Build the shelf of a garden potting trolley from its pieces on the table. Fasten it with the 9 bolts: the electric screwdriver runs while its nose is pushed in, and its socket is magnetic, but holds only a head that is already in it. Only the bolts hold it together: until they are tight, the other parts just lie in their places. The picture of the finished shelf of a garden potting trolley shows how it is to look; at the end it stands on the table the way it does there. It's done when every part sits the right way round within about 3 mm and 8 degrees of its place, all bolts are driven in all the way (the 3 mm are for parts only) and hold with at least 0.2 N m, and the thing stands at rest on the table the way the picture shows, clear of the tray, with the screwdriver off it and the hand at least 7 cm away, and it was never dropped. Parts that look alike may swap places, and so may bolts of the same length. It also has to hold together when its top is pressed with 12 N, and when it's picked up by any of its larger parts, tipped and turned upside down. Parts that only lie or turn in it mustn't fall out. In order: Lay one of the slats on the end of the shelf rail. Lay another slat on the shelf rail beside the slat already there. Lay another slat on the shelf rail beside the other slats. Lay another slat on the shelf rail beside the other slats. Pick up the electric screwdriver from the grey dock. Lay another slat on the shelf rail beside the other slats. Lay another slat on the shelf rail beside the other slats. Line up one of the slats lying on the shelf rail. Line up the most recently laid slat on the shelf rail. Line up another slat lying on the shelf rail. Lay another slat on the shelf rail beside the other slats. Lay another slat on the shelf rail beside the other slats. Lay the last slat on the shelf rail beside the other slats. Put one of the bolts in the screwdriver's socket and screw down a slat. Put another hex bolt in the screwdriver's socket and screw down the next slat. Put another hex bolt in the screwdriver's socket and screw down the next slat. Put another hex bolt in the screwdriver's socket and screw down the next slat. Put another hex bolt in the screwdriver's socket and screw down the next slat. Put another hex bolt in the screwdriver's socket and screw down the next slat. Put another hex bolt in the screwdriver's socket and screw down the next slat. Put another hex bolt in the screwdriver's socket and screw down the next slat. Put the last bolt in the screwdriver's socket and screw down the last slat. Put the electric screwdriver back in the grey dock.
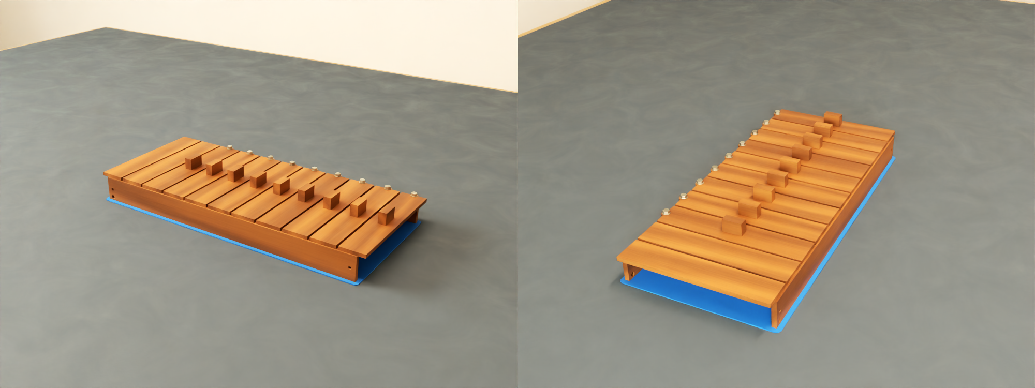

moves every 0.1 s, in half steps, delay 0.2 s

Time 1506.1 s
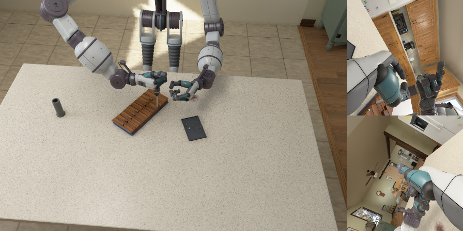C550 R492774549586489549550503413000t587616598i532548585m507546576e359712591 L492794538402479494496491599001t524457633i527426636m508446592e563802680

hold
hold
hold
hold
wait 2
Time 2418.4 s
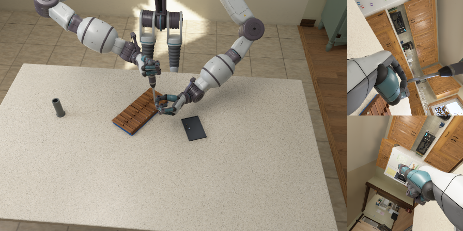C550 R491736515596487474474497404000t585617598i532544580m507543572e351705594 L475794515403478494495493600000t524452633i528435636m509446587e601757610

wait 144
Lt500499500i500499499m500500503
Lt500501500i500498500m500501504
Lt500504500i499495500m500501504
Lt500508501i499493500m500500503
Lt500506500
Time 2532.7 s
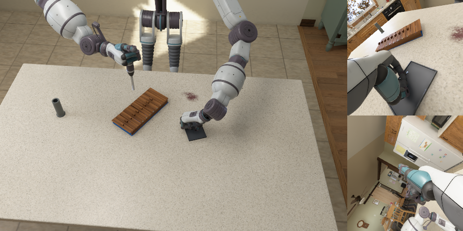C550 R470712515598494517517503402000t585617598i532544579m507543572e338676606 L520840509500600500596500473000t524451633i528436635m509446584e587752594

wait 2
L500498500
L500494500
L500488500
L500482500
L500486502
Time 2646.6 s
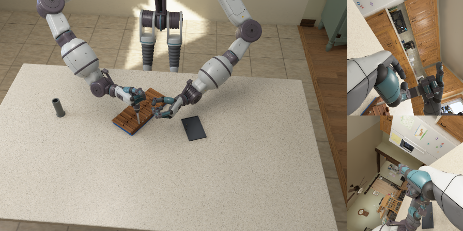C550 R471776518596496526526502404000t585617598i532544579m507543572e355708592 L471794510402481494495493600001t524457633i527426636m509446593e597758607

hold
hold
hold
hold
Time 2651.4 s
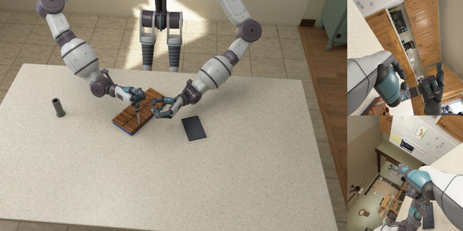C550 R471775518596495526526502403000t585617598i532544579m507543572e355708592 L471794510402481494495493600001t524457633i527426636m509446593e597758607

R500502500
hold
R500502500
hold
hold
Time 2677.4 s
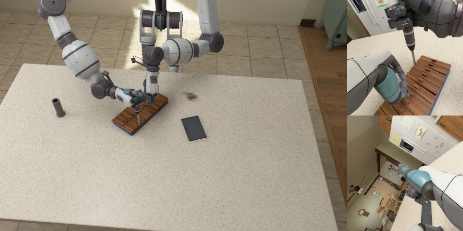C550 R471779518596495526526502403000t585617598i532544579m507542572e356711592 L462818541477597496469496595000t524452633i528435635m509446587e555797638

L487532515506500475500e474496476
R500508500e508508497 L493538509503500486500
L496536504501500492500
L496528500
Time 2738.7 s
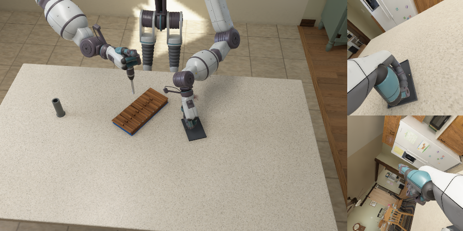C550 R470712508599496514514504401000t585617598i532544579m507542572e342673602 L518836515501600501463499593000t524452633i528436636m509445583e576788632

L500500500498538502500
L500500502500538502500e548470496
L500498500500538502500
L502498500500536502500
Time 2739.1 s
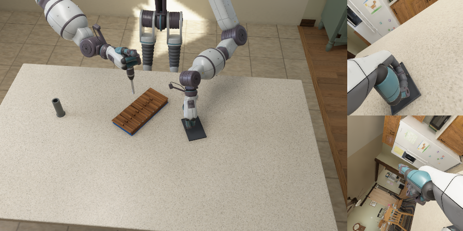C550 R470712508599496514514504401000t585617598i532544579m507542572e341673603 L518836515501600500490500600000t524452633i528436636m509445583e586783632

L502500500500536502500
L502500500500538502500
L500498500500538502500
L500498500500538502500
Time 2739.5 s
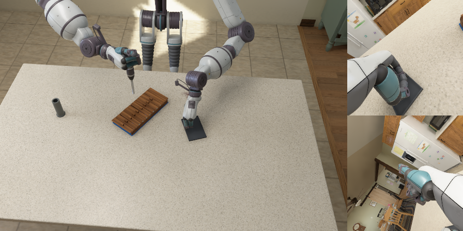C550 R470712508599496514514504401000t585617598i532544579m507542572e342673603 L518836515501600500518500598000t524452633i528436636m509445583e594777630

L502498500502538502500
L502498500502538502500
L502498498500538502500
L498500500500538504500
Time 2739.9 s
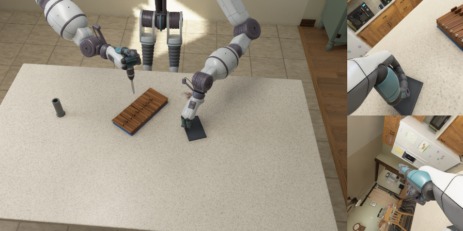C550 R470712509599496514514504401000t585617598i532544579m507542572e342673603 L518836515501600500545500589000t524452633i528436636m509445583e601770627

L500500500502538502500
L500498500502538502500
L500498498500538502500
L500500500500536502500
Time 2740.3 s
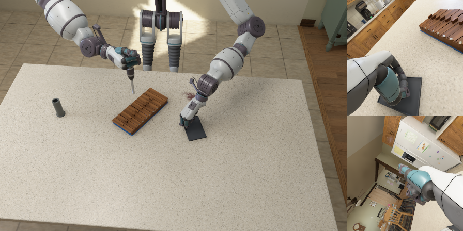C550 R470712508599496514514504401000t585617598i532544579m507542572e342673603 L517836515501600500569500573000t524452633i528436636m509445583e605763622

L502498500502536502500
L502498500502538500500
L500498498500538500500
L498500500500538502500t500497498
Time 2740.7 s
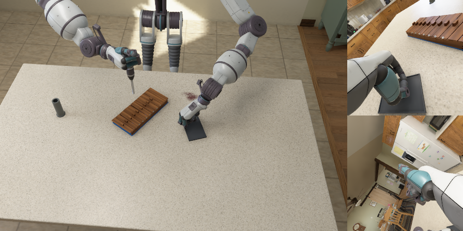C550 R470712508599496514514504401000t585617598i532544579m507542572e342673603 L517836515500600499586500551000t524452633i528436636m509445583e605759617

L500500500502538500500
L500500500502538500500
L498498498502536500500
L500500500502536500500
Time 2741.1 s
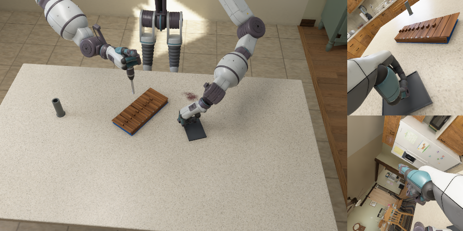C550 R470712508599496514514504401000t585617598i532544579m507542572e342673602 L517836515500600499597501524000t524452633i528436636m509445583e602758612

L498498500502538500500
L500500500502538500500
L500500500500538498500
L500500500500536498500
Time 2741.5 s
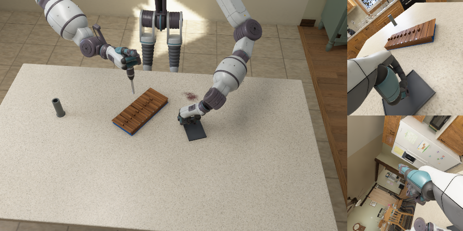C550 R470712508599496514514504401000t585617598i532544579m507542572e342673603 L517836515499600499600501496000t524452633i528436636m509445583e596758607

L500498500502536498500e473488464
L498498500502538500500
L500500498500538498500
L498500500500536498500
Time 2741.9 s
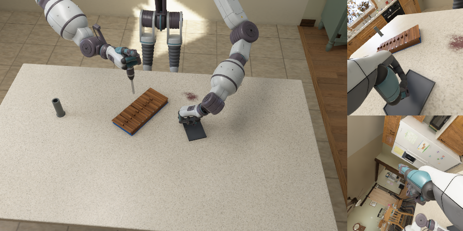C550 R470712509599496514514504401000t585617598i532544579m507542572e341673603 L517836515499600499595501468000t524452633i528436636m509445583e590756600

L498498500502536498500
L500500500502536498500
L498502498500532498500
L500508500500526498500
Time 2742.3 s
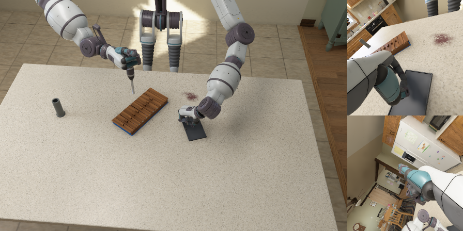C550 R470712509599496514515504401000t585617598i532544579m507542572e341673602 L517836515499600499582501443000t524452633i528436636m509445583e584755594

L500512500502514500500
L502514500
L500512502500500498500
L500508502
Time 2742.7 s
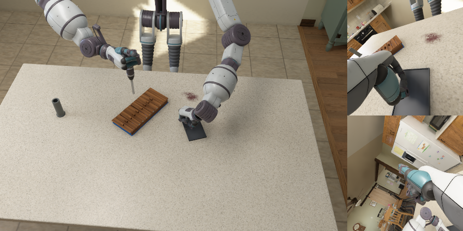C550 R470712508599496514514504401000t585617598i532544579m507542572e341673602 L517838515498600500572501431000t524452633i528436636m509445583e578754590

hold
L498502500
hold
L500500500
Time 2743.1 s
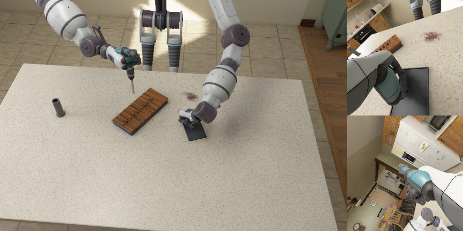C550 R470712509599496514514504401000t585617598i532544579m507542572e341673602 L517839515499600500572500431000t524452633i528436636m509445583e577754590

hold
hold
Lt500498499
Lt500499500i500501500
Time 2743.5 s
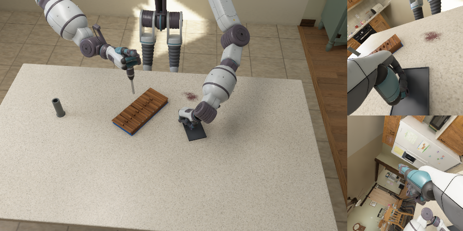C550 R470712508599496514514504401000t585617598i532544579m507542572e341673602 L517839515499600500572500431000t524452632i528436636m509445583e577754590

Lt500501500i500499500
hold
Lt500501500
Lt500502500i500498500
Lt500503500i499497501
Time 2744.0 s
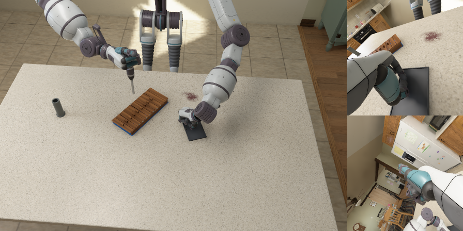C550 R470712508599496514514504401000t585617598i532544579m507542572e341673602 L517839515499600500572500431000t524452633i528436636m509445583e577754590

Lt500506500i499492500m500500502
Li499491500m500501505
Li499491500m500501506
Lt501500501i500497500m500500506
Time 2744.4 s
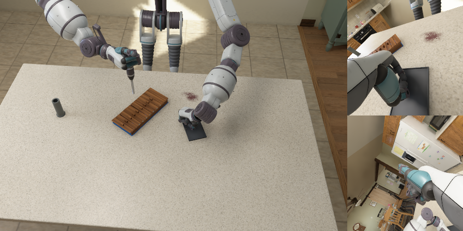C550 R470712508599496514514504401000t585617598i532544579m507542572e341673602 L517839515499600500572500431000t524455633i527432636m509445584e577754590

Lm500500504
Li500501500m500500503
Lt500499500
Li500501500
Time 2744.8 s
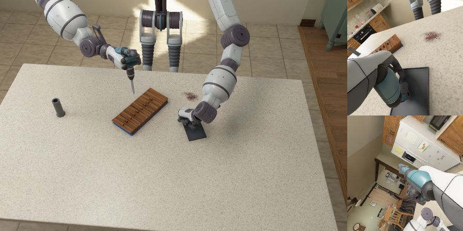C550 R470712508599496514514504401000t585617598i532544579m507542572e341673602 L517839515499600500572500431002t524458633i527425635m509446591e577754590

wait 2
L500494500
L500486502
L502484502500492502500
L502490502502482502500e517496509
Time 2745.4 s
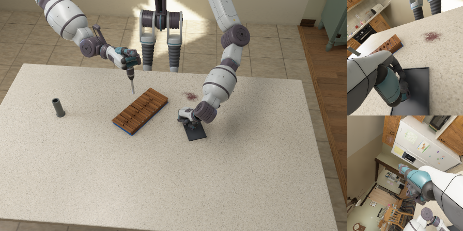C550 R470712508599496514514504401000t585617598i532544579m507542572e341673602 L517838515499600499572500431001t524457634i527426635m509446592e577754590

L502496502504474502500
L502496500502468502500
L504502502502464504500
L504500502502462504500
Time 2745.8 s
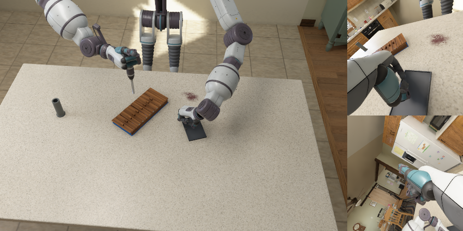C550 R470712508599496514514504401000t585617598i532544579m507542572e342673603 L517836515499600501582502443001t524457634i527426635m509446592e581754592

L504498500502462504500
L502498502502464504500
L502500502502464504500
L504500502502462504500e535506531
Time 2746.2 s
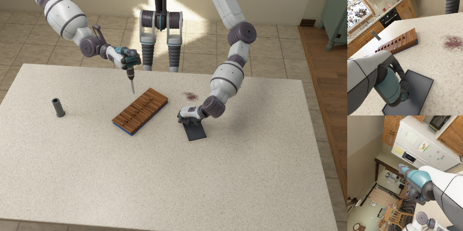C550 R470712508599496514514504401000t585617598i532544579m507542572e342673603 L517836516496600503595505468001t524457634i527426635m509446592e587756598

L502500502502462504500
L504498502502464504500
L502498504502464504500
L504498504502464504500
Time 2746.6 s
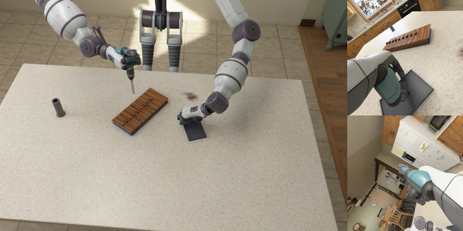C550 R470712508599496514514504401000t585617598i532544579m507542572e342673603 L518836516493600504600507496001t524457634i527426635m509446592e594758605

L502498502502464504500
L504498502502464504500
L502502504502464504500
L502500504502462504500e531496530
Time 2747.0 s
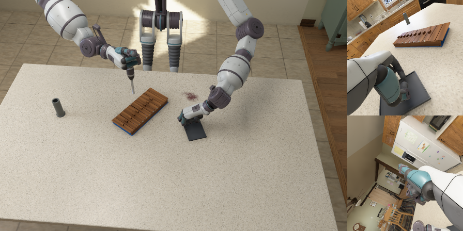C550 R470712508599496514514504401000t585617598i532544579m507542572e342673603 L518836516490599505597509523001t524457634i527426635m509446592e600759611

L502500502502462502500
L504498502502464502500
L502500504502464504500
L502500504502464504500
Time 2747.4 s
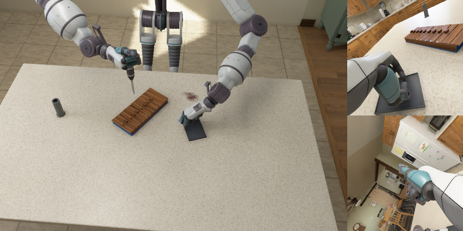C550 R470712508599496514514504401000t585617598i532544579m507542572e341673603 L519836516487599504586509550001t524457634i527426635m509446592e606759617

L502498502502464502500
L502498502502464502500
L502500504502464502500
L504500504502462502500
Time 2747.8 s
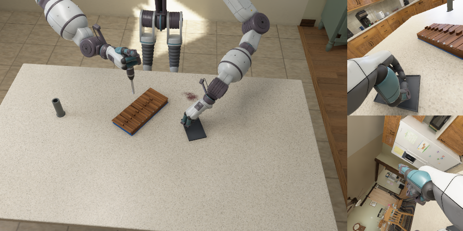C550 R470712508599496514514504401000t585617598i532544579m507542572e341673603 L520835517484599503570509571001t524457634i527426635m509446592e610759623

L504498502502462502500
L502498504502464502500
L502500504502464502500
L500500504502464502500
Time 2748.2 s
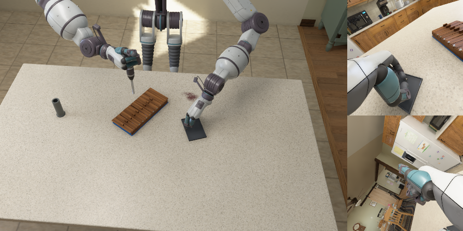C550 R470712508599496514514504401000t585617598i532544579m507542572e341673603 L520835517482598501547508588001t524457634i527426635m509446592e610762629

L500500504502462502500
L502500502502462502500
L502502502502464500500
L500502502504464500500
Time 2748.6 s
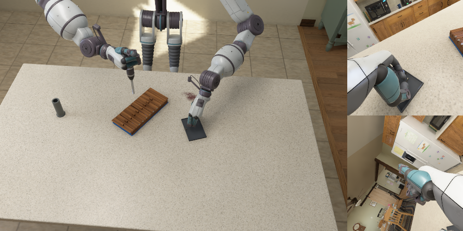C550 R470712508599496514514504401000t585617598i532544579m507542572e341673603 L521835518479598498520506598001t524457634i527426635m509446592e607770636

L500500504504462502500
L502500504504462500500
L502502504504464500500
L500500502502464500500
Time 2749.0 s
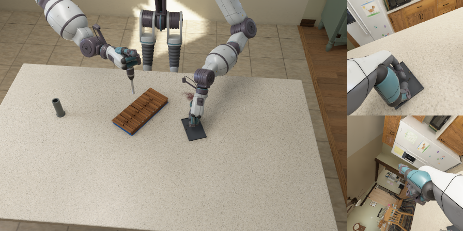C550 R470712508599496514514504401000t585617598i532544579m507542572e341673603 L521835518478597495493504600001t524457634i527426635m509446592e599778641

L500500504504464500500
L500500504504466500500
L500502502504474500500
L498502502502484500500
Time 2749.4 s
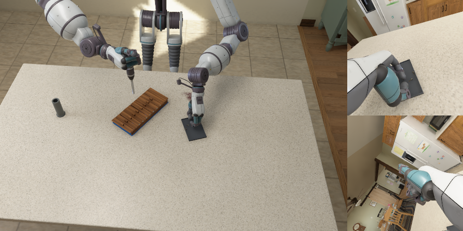C550 R470712508599496514514504401000t585617598i532544579m507542572e342673603 L522835518479597492466501594001t524457634i527426635m509446592e590786645

L498500500502492500500
hold
L500500500
L500500502500500498500
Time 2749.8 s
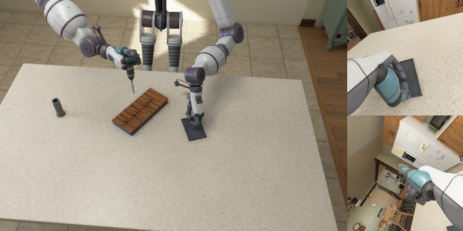C550 R470712508599496514514504401000t585617598i532544579m507542572e341673603 L522835518479597491456499590001t524457634i527426635m509446592e584789646

hold
hold
hold
hold
hold
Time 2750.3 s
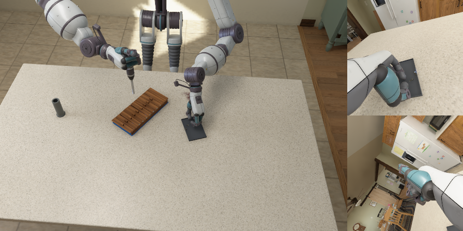C550 R470712508599496514514504401000t585617598i532544579m507542572e341673603 L522835519480598491456499590001t524457634i527426635m509446592e584789645

L500500500
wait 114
L498500500
L496504496500498500500
L493506493
L489508489500496500500
L489510489
L491510493500496500500
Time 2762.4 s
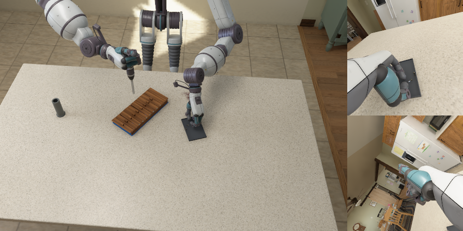C550 R470712509599496514514504401000t585617598i532544579m507542572e341673603 L521836518480598491455499589001t524457634i527426635m509446592e583790645

L496508494e496500494
L498510496
L500508498
L500508502
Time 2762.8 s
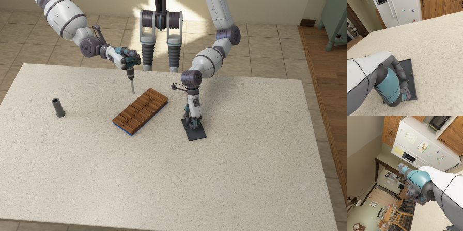C550 R470712508599496514514504401000t585617598i532544579m507542572e341673603 L519838516480598490453499588001t524457634i527426635m509446592e580791643

L500506502
hold
hold
hold
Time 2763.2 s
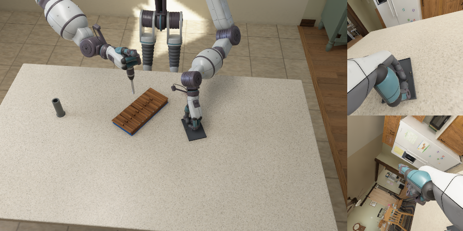C550 R470712509599496514514504401000t585617598i532544579m507542572e342673603 L519840516480597490453499588000t524457633i527426635m509446592e580791643

hold
Lt500501501
Lt499501501
hold
hold
Lt499502501
hold
hold
hold
hold
hold
Lt499502501
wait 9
Lt499503502
hold
hold
hold
Lt499498501i500503500
Lt500496500i500505500
Lt500496500
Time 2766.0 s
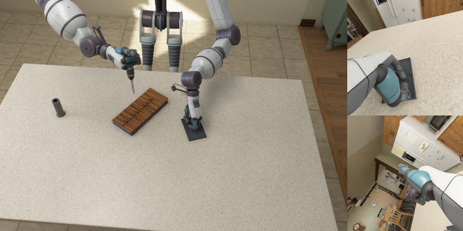C550 R470712509599496514514504401000t585617598i532544579m507542572e342673603 L519839516480597490453499588001t524457633i527426635m509446592e580791643

Lt500496500i501505500
Lt500497500i501505500
Lt500497500
Lt500497500i500502500
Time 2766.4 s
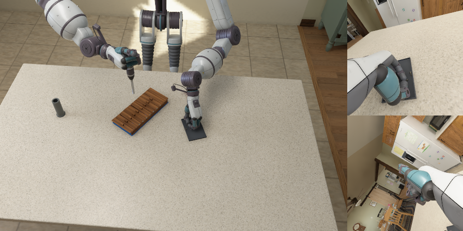C550 R470712509599496514514504401000t585617598i532544579m507542572e342673603 L519840516480597490453499588000t524453633i528432635m509446592e580791643

Lt500500501
Lt500499499i500503498
Lt501497498i501505497m500500497
Lt500495498i501506497m500501496
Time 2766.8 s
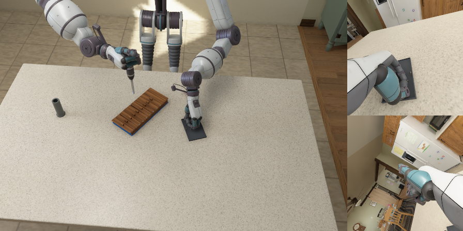C550 R470712509599496514514504401000t585617598i532544579m507542572e342673603 L519840516480597490453499588000t524451633i528434636m509446592e580791643

hold
Lm500500496
Lm500500496
Lm500500496
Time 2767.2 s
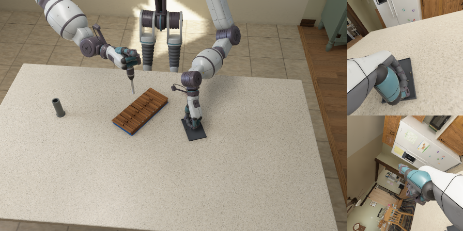C550 R470712509599496514514504401000t585617598i532544579m507542572e342673603 L519840516480597490453499588000t524451633i528435635m509447589e580791643

Lm500500496
Lm500500496
Lm500500496
Lm500499497
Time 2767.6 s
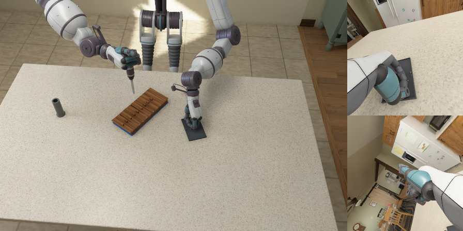C550 R470712509599496514514504401000t585617598i532544579m507542572e342673603 L519840516480597490453499588000t524451633i528435635m509447583e580791643

Lt501497498i501504498
Lm500498499
L500500500t500498499i500503499
L500492500i500502499m500499501
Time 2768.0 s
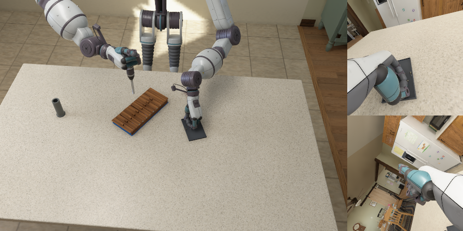C550 R470712509599496514514504401000t585617598i532544579m507542572e342673603 L519840516480597490453499588000t524451633i528435635m509446580e580791643

L502482502t500498499m500500503
L504474504
L506474503t500499499m500501503
L506478503m500501503
